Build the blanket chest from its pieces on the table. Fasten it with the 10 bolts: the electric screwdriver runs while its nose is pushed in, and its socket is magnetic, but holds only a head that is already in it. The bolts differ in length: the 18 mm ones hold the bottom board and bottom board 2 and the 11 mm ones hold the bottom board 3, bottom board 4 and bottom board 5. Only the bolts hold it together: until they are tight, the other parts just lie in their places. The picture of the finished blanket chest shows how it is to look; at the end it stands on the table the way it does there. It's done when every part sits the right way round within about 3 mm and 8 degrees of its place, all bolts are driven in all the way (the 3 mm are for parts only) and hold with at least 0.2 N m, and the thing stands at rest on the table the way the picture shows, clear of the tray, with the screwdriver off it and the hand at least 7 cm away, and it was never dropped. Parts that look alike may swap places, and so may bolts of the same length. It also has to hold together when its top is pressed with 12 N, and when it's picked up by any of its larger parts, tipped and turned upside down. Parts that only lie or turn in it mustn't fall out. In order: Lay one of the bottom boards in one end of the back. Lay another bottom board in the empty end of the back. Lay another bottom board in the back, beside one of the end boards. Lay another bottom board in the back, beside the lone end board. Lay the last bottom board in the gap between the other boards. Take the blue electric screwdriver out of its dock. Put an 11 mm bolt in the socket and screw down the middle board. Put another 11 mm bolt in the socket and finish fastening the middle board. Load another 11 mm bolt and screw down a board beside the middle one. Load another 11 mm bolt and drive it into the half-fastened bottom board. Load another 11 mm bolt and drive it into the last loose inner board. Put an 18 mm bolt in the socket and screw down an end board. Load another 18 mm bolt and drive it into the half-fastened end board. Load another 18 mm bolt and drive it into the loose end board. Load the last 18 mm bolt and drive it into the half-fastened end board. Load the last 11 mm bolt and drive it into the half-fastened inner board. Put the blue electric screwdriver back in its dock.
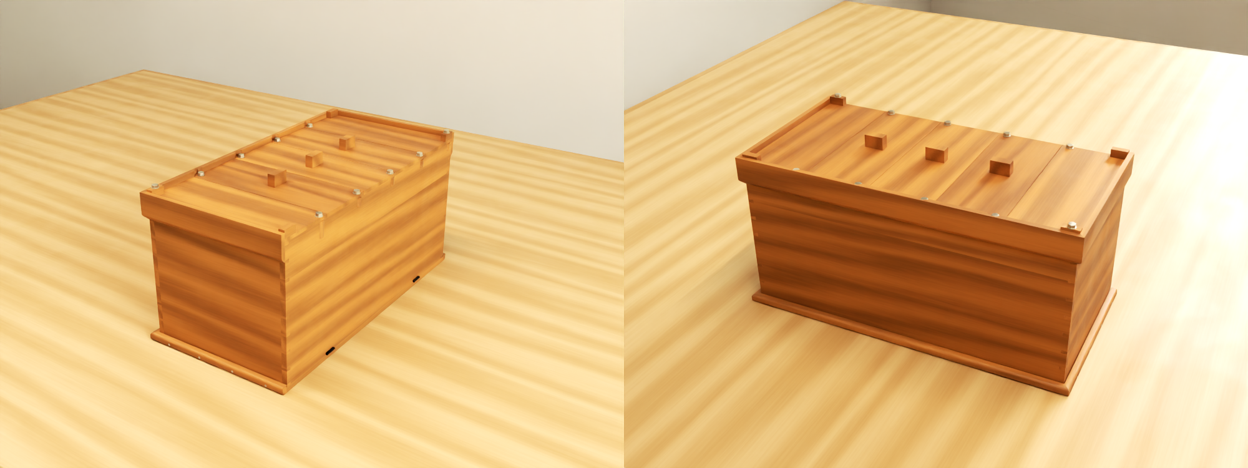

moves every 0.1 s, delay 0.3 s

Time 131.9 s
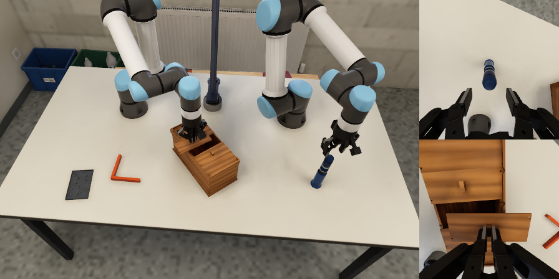C552 R485754448500600500415500448007 L620741424500600500404500473060

hold
hold
hold
R500499500
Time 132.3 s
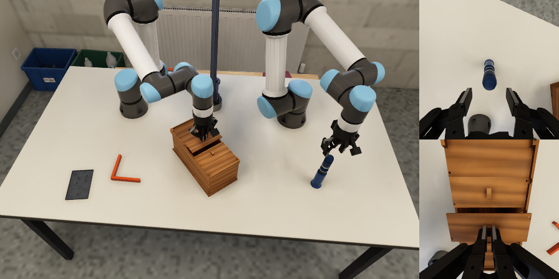C552 R494754451501600500418501443007 L620741424500600500404500473060

hold
hold
hold
hold
hold
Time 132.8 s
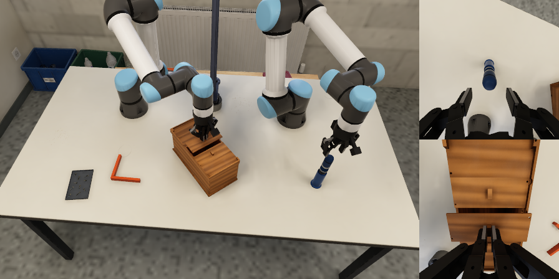C552 R494754450501600500418501443007 L620741424500600499404500473060

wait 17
R500502500499500499500 L500502500
R500506499497500498500 L500506500
R500509499495500497500 L499512501
R500512499495500497500 L499520501
R500512499496500497500 L500526501
R500508500 L500527500
R500503501 L500525499
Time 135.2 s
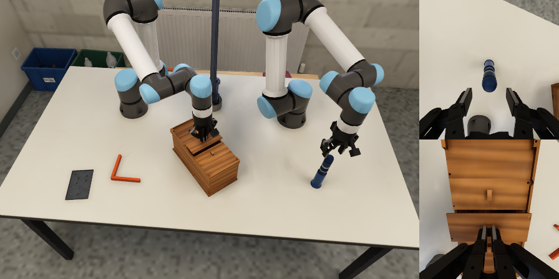C552 R494757450504600495418501443007 L620745424500600500404500473060

R499502501 L500521500
R499501501 L499517500
R499501501501500501500 L499512501
R500501500503500502500 L499507501500500500460
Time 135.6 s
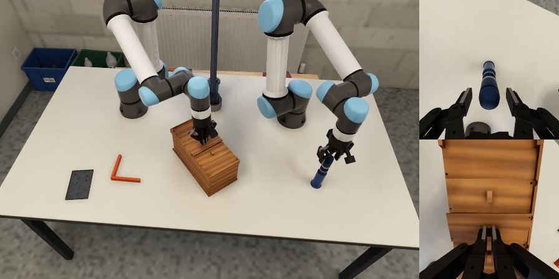C552 R494760450506600492418501443007 L620757424500600500404500473060

R500501499504500503500 L500503501500500500460
R501501499504500503500 L500501500500500500460
R501501500504500502500 L500500500500500500490
R500502500503500502500 L500500500500500500490
